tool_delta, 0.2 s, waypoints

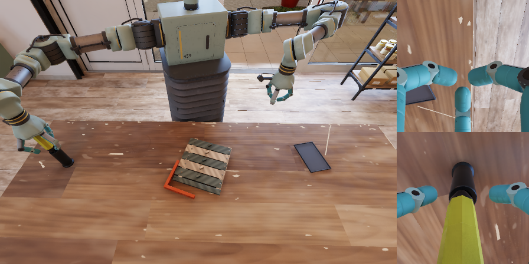R -597 608 427, 0 100 0, 73 0 69, 64, tips 0 -39 143, 35 20 142, -34 20 142. L 335 572 640, 0 100 0, -45 0 90, 15, tips 0 15 133, 14 -8 133, -14 -8 133. Base. Camera 748, -1 78 63, 100 1 0

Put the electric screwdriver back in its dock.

R500500500500500500501t500500500i500500500m500500500 L500500500500500500499t500500500i500500500m500500500 B500500500
